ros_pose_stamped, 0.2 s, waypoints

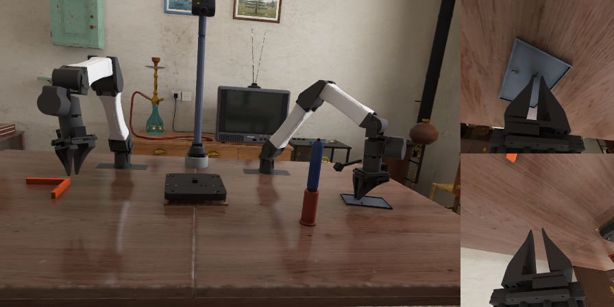R 472 -343 104, 22 19 -96, -68 74 -1, 18. L 365 556 17, 1 9 -100, -100 -4 -1, 13. Camera 1360 -9 386, -97 11 -23, 10 99 7
right_pose: {position: {x: 0.4715, y: -0.3435, z: 0.1037}, orientation: {x: -0.360, y: 0.921, z: 0.049, w: 0.136}}
right_gripper: {position: 0.0182}
left_pose: {position: {x: 0.3650, y: 0.5561, z: 0.0173}, orientation: {x: -0.722, y: 0.691, z: 0.028, w: 0.033}}
left_gripper: {position: 0.0133}

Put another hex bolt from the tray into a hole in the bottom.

right_pose: {position: {x: 0.4716, y: -0.3436, z: 0.1045}, orientation: {x: -0.365, y: 0.920, z: 0.046, w: 0.137}}
left_pose: {position: {x: 0.3655, y: 0.5492, z: 0.0309}, orientation: {x: -0.714, y: 0.700, z: 0.000, w: 0.016}}
